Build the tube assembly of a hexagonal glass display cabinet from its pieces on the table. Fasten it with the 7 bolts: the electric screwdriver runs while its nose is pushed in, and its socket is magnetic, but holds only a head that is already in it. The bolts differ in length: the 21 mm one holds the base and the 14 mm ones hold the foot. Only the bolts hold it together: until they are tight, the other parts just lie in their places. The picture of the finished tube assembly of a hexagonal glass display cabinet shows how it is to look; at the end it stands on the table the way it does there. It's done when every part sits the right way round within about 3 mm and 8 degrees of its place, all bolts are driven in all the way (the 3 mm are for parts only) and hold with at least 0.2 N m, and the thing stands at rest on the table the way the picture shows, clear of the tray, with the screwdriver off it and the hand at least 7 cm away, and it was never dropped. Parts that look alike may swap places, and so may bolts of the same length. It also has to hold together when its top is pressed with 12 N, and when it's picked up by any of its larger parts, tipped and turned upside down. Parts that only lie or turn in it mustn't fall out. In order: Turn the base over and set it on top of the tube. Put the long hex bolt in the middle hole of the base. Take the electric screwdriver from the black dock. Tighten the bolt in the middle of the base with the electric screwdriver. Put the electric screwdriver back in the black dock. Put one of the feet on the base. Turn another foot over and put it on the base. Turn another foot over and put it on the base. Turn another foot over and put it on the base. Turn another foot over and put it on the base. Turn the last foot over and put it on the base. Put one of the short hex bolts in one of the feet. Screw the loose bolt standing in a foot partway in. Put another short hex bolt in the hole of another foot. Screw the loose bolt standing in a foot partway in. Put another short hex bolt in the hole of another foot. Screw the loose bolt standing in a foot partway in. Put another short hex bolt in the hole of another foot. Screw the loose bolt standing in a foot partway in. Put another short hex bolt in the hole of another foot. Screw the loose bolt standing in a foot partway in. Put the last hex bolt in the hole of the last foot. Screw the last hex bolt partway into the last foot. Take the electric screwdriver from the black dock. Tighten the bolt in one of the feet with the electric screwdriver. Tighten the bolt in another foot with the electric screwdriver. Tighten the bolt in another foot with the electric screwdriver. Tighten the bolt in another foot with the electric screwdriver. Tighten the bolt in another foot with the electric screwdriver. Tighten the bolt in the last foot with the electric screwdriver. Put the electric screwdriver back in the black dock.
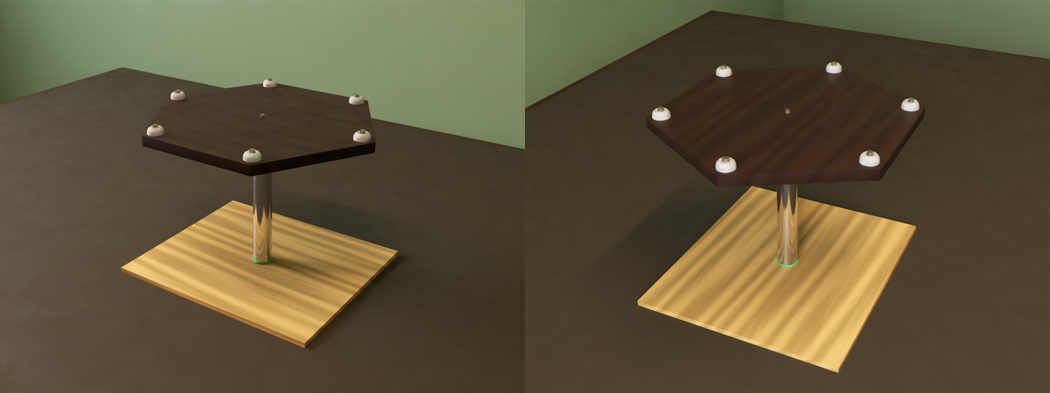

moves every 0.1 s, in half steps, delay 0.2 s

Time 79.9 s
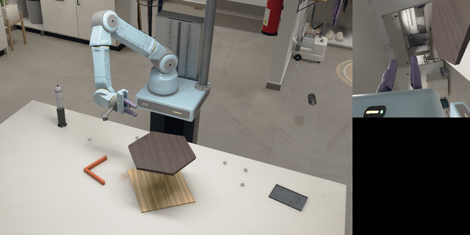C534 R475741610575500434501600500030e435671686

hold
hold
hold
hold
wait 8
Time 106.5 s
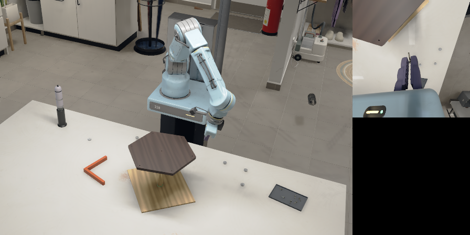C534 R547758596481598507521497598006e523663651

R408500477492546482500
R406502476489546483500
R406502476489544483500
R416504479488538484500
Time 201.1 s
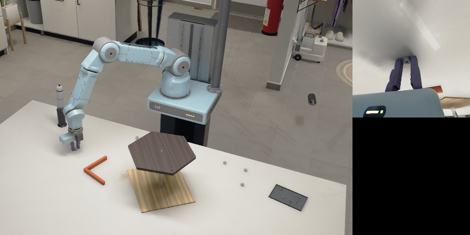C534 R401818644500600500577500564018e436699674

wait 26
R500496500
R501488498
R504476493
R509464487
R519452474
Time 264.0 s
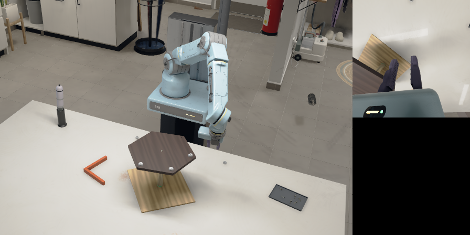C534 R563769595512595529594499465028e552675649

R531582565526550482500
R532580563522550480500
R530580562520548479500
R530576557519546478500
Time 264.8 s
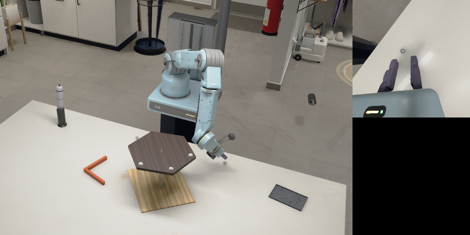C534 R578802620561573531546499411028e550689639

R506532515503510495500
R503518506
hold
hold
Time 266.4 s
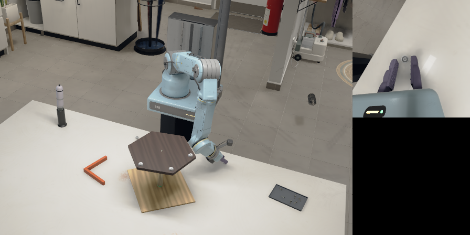C534 R581812625569568525534500406028e548698634

R503518506
R501514503
hold
R499502502
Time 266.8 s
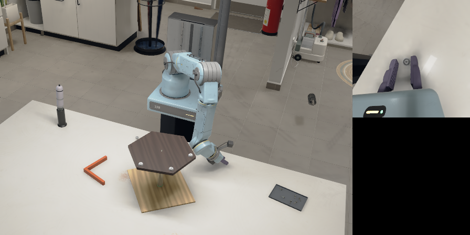C534 R582816627569568525533500406028e548701633

R499500502498500499487
hold
hold
hold
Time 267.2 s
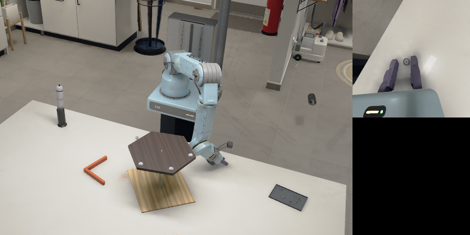C534 R582817627569568524533500406023e548702632

hold
R500500500500500500496
hold
hold
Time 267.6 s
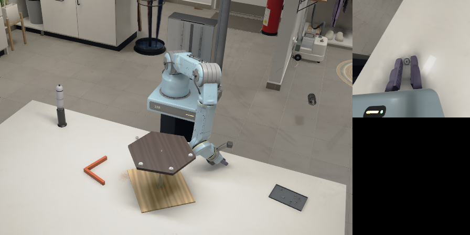C534 R582817627569568524533499406018e548702632

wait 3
R500498500500500504500
R500496500498500512500
R502496501491500525500
R501496503487500536500
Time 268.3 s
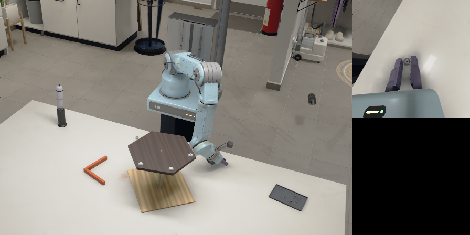C534 R582816627568570524533500406018e549702633

R501496503485500544500
R500498500483500548500
R498500499481500549500
R498500499481500549500
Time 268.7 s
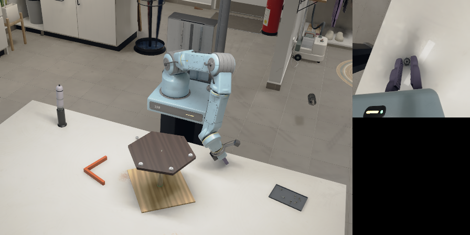C534 R582816628546587517533501406018e562694642

R500502500482500550500
R500502500482500550500
R498504499481500549500e613544611
R500502500481500549500
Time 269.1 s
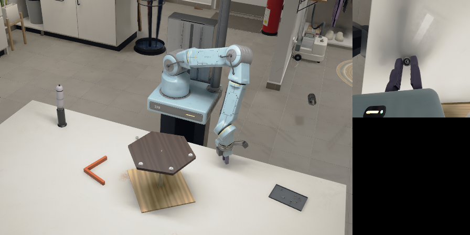C534 R582816628512599505533501406018e583692658

R500502500481500547500
R500502500482500545500
R504502502485500535500
R510504503491500520500
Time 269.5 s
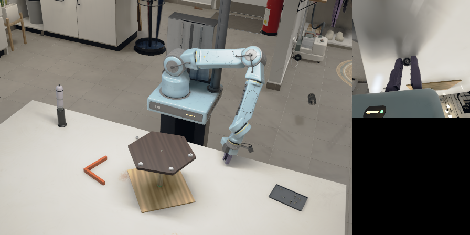C534 R582816628478597492533500406018e605703682

R512506504499500502500
R517508507508500481500
R519506508514500466500
R519508508516500458500
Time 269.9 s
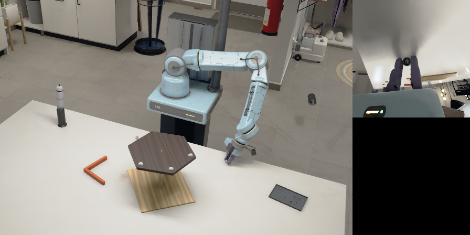C534 R584817628468594488533500406018e613714694

R517506507515500460500
R512504504512500470500
R508502502509500480500
hold
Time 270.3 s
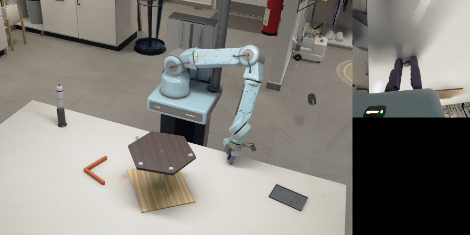C534 R587818630494600498533500406018e601700677

R503502499501500498515
R500502500500500500506
hold
hold
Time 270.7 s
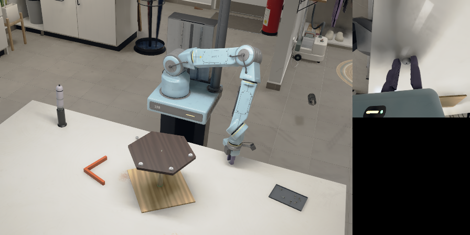C534 R588818630500600500533500406031e596697671

hold
hold
hold
R501500498
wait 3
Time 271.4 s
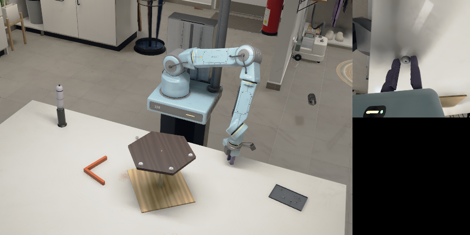C534 R588818630500600500533500406024e596697671

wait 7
R501500503500498500492
hold
hold
R500500500500500500496
hold
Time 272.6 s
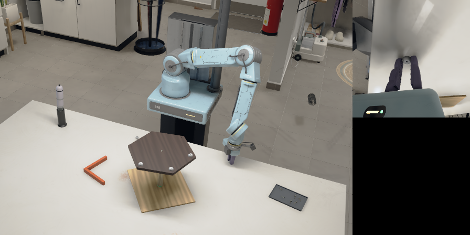C534 R588818630500600500534500406018e596697671

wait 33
R500496500
R500490500
R495478497500498500500
R488466493500494500500
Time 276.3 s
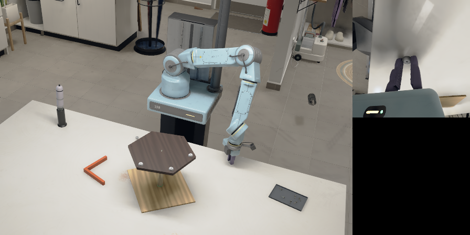C534 R588818630500600500534500406017e596697671

R474454486500488500500
R460448476500482500500e469458490
R450442466500474500500
R438436459500468500500
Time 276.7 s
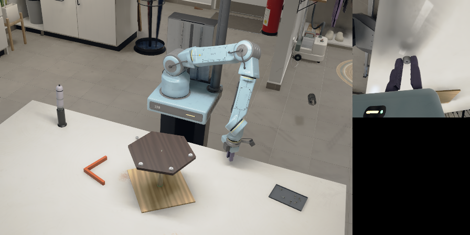C534 R585811628500600500539500408017e593691671

R433436457500466500500
R431436456500464500500
R433440457500466500500
R433438457500466500500
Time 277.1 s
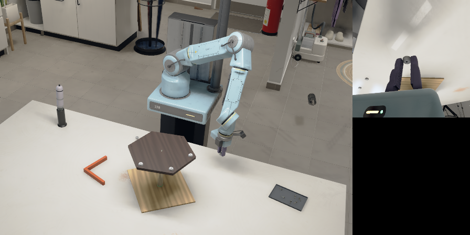C534 R572797620501600500558500419017e582680667

R431436456500466500500
R433438457500466500500e448468488
R434438458500466500500
R436438459500466500500
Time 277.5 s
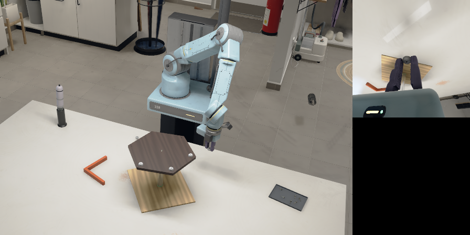C534 R557784611501600500577499437017e568670663

R432438458500466500500
R429442459500464500500
R424452464500464500500
R420464471499466502500
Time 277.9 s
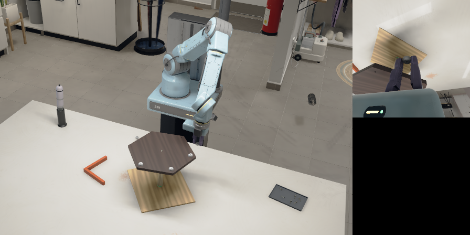C534 R543770602501600500591499459017e556664661

R411476479499466502500
R405488487500466500500
R401496490500466500500
R402500492500466500500
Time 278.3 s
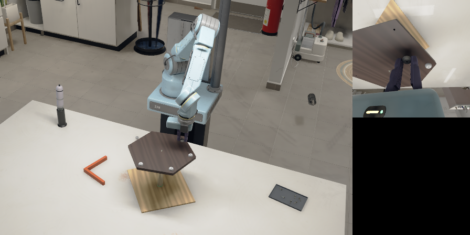C534 R525762596500600500599500485017e542660658

R399502493500466500500e437504482
R397500492500466500500
R400500491500466500500
R402502492500468500500
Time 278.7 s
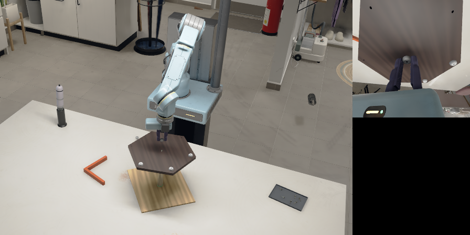C534 R503761594500600501599500511017e527660654

R415506493500472500500
R435510494498476499500
R459512496497484501500
R478512499499492502500
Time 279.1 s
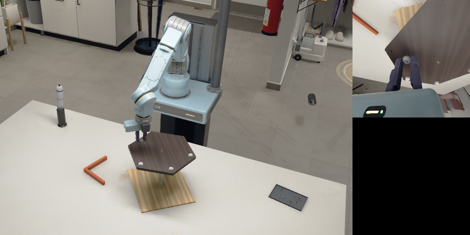C534 R482762593500600501594499534017e513663651

R494510499
R498504499
hold
hold
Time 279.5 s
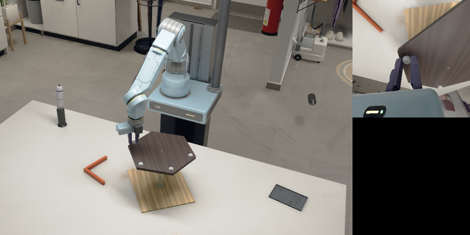C534 R476764592500600500591500542017e508665650

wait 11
R500504500
R500510500
R500514500
R499516502
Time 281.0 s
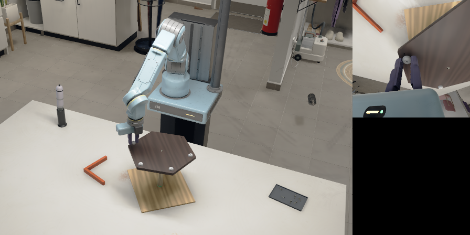C534 R476765592500600500591500542017e508665650

R499510502
R500504500
hold
hold
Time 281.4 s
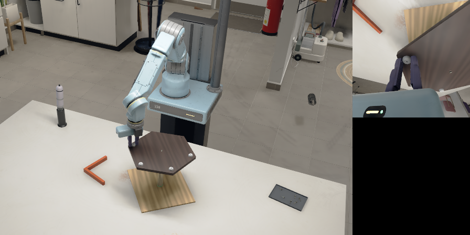C534 R476768593500600500591500542017e508666649

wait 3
R500502500
hold
R498504499
R498506499
R500506500
R500504500
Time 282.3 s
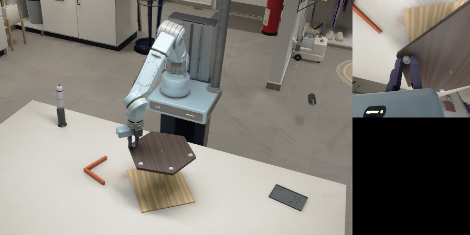C534 R476768592500600500591500542017e507667648

R500500500
hold
hold
hold
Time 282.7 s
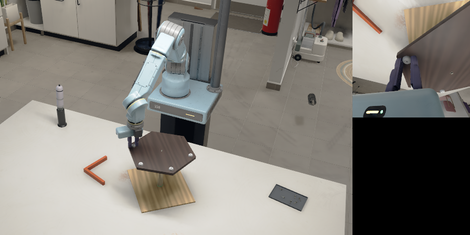C534 R476769592500600500591500542017e507667648

hold
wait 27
R500500500500500500515
R500500500500500500508
hold
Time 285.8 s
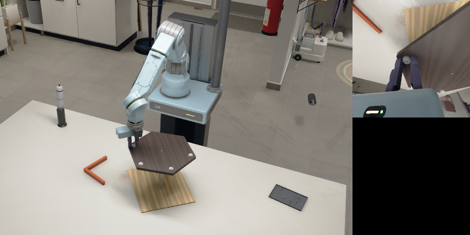C534 R476769592500600500591500542018e507667648

hold
hold
R504498502
R505494503
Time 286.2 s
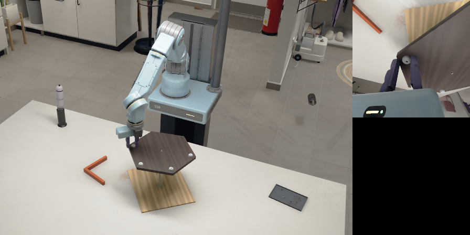C534 R476769592500600500591500542026e507667648

R504484502
R500474500
R498466499
R500468500
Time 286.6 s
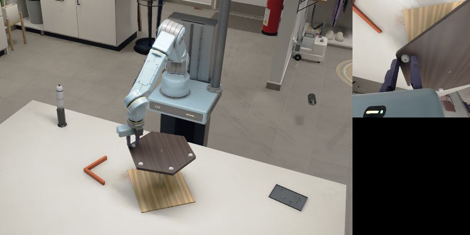C534 R477766593500600500591500541026e508666649

R501480498
hold
hold
hold
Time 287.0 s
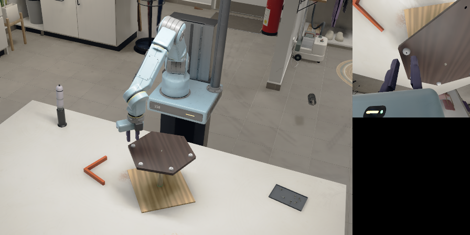C534 R477761593500600500591500542026e508663651

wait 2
B500502500
B500509500
R502500501 B500518500
B500526500
B500535500
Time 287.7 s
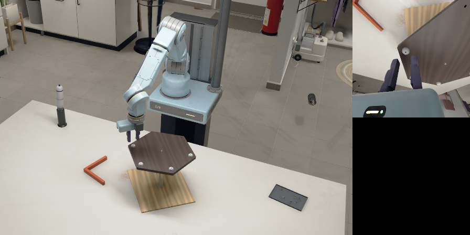C534 R478761592500600500591500542026e510663651

B500542500
B500549500
B500553500
B499559499
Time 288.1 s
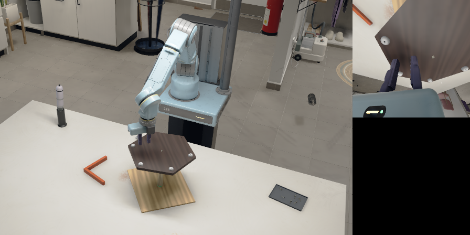C534 R491761587500600500591500541026e523663646

B499563499
B500565500
B500567500
B500568500
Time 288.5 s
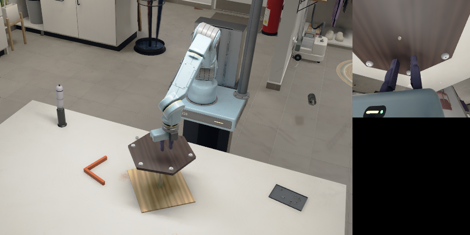C534 R515761579500600500591500541026e547663637

B499567500
B499564500
B500562500
B500557500
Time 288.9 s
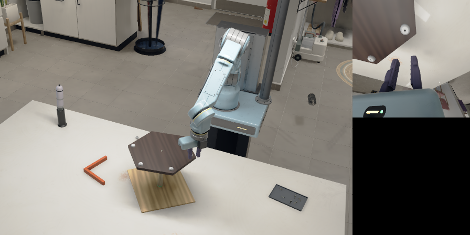C534 R543761568500600500591500541026e574663627

B500553500
B499547500
B499540500
B500532500
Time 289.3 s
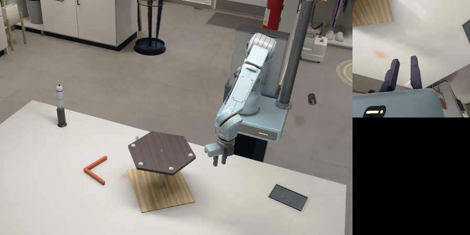C534 R566761559500600500591500541026e598663618

B500524499
B500516499
B500507500
hold
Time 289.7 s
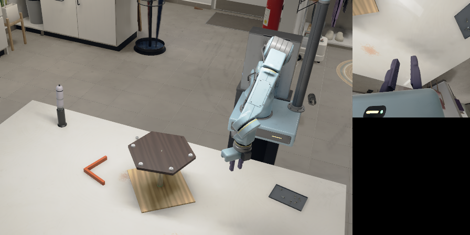C534 R580761554500600500591500541026e612663613

hold
hold
hold
hold
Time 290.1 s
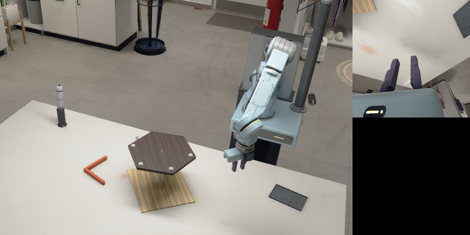C534 R581761554500600500591500541026e613663613

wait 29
R500500500500500500505
R494500506
R488500514502500501500
R472498530505500503500
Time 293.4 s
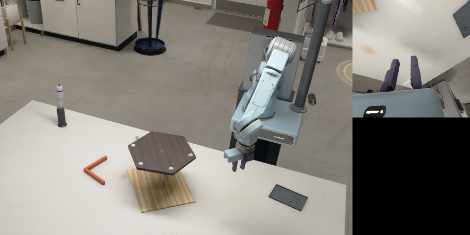C534 R582761554500600500591500541026e614663612

R456498547509498505497
R442500562511498506500
R432500570512500504500
R428500575512500504500
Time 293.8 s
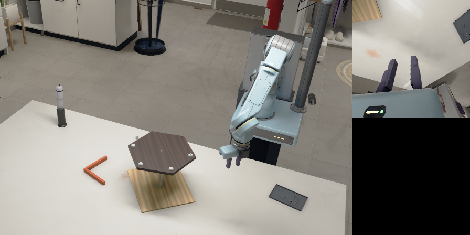C534 R576761560498600504591500542030e612661614

R427500576512498507500
R429500577514498508500
R431498577512498507500e481496510
R430498578512498507500
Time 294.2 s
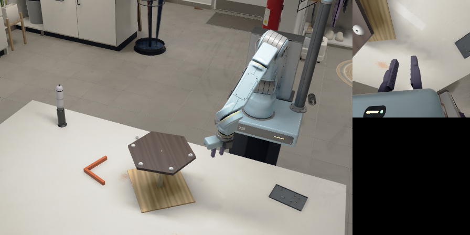C534 R561761577494599513590500543028e605659618

R431498577512498507500
R428500579514498508500
R427500581515498506500
R428498579512500507500
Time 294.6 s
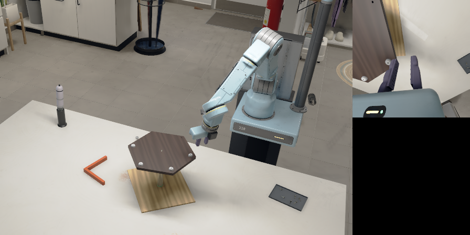C534 R546760593489597521590500544028e600658621

R429498577512498507500
R430498578512498507500
R430500574512498507500
R430504576514498508500e468518496
